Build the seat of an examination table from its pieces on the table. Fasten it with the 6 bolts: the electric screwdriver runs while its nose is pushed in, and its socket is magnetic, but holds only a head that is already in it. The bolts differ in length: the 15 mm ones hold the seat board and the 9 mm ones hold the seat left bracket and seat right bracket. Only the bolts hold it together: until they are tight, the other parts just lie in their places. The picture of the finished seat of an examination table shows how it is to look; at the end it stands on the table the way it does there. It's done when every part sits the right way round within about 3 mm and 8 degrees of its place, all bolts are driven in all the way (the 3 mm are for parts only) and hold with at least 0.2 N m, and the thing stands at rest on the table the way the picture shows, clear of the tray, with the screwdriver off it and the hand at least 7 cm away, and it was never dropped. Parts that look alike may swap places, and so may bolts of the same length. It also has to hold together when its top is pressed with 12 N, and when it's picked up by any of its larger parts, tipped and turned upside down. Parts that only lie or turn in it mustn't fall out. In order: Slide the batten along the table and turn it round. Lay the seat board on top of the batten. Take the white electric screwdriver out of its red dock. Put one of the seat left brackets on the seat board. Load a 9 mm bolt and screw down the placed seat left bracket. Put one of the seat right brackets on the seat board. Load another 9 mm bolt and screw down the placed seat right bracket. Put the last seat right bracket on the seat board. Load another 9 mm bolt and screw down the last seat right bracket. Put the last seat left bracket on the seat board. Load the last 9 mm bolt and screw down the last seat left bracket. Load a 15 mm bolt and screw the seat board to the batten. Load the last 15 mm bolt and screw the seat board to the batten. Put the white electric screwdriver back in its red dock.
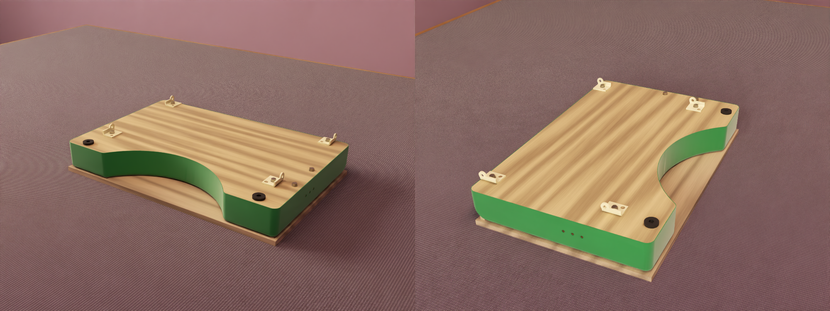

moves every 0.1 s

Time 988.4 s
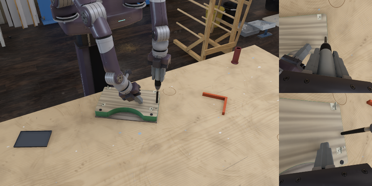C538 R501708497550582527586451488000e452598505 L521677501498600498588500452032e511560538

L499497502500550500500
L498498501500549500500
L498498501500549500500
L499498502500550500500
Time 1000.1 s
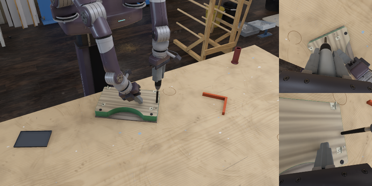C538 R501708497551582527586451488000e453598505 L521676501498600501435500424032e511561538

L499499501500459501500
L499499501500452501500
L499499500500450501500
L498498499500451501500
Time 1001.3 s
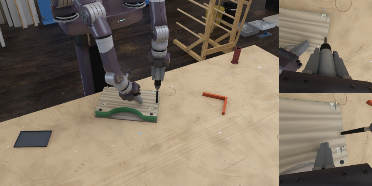C538 R501708497551582527586451488000e452598505 L521676501500600499599500489032e510560538

L501498499498450500500
L501498499498449500500
L501498499498449499500
L501498499498450499500
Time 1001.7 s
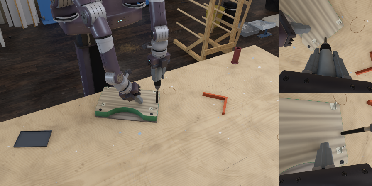C538 R501708497551582527586451488000e452598505 L521676501501600500579500561032e510561538

L501498500499451499500
L502498500499451498500
L501498501499450498500
L501498501499450498500
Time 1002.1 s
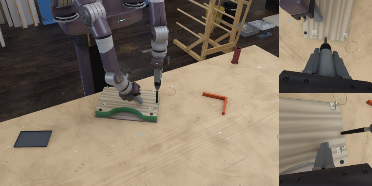C538 R501708497551582527586451488000e452598505 L521676501501600501517499599032e510561538

L501498501499451498500
L502498502500450498500
L501498502500449498500e501500496
L501498502500450498500
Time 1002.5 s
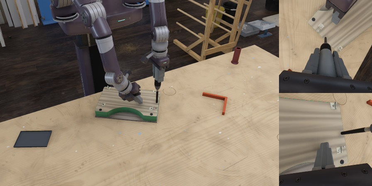C538 R501708497551582527586451488000e453598505 L521676501500600502445499583032e510561538

L500498502500450498500
L500498502500453499500
L500498502501461499500
L500498502501472499500
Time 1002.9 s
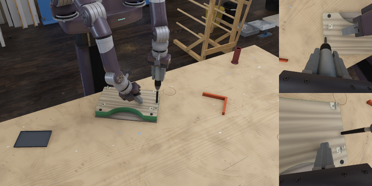C538 R501708497551582527586451488000e453598505 L521676501500600502405499530032e511561537

L500498502501486499500
hold
hold
hold
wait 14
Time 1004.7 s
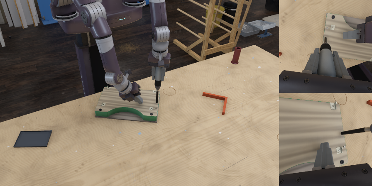C538 R501708497551582527586451488000e453598505 L521676501499600502402499518032e511561537

hold
hold
hold
hold
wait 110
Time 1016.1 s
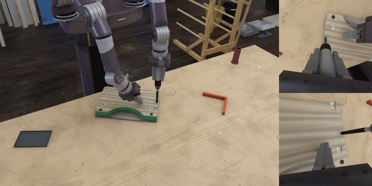C538 R501708497551582527586451488000e453598505 L521676501499600502402499518032e511561537

hold
hold
hold
hold
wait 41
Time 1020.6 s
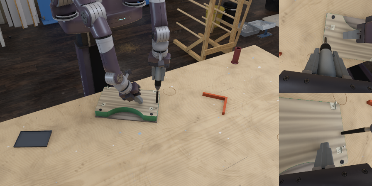C538 R501708497551582527586451488000e453598505 L521676501499600502402499518032e511561537

hold
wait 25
R496498499499501501500
R490496496498501504500 L500499501
R481496491496502508500 L499499500
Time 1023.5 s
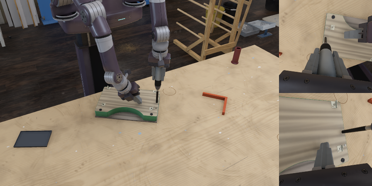C538 R499708496549584525587453488000e452596505 L521676501499600503402499518032e511561537

R473498486495502512500
R469501486494502513500
R473502487494503512500
R479502489496502509500
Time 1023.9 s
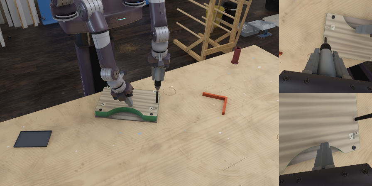C538 R487708490535592517594467488000e451591502 L521676501500600503402499518032e510561537

R485501492497501507500
R490500495498501505500
R494499498499501503500
R496499500
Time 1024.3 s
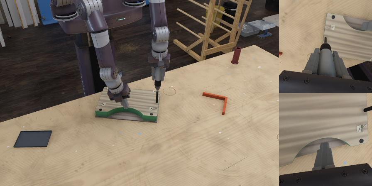C538 R483708487528595514596474487000e450589501 L521676501500600503402499518032e510561537

R498500501499500501500
hold
R500499501
hold
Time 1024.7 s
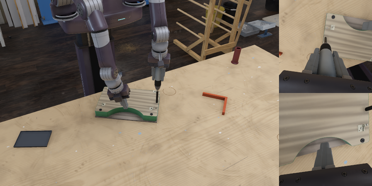C538 R482708487527595513596474487000e451589501 L521676501500600503402499518032e510561537

R499499501
hold
hold
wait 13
R500501501
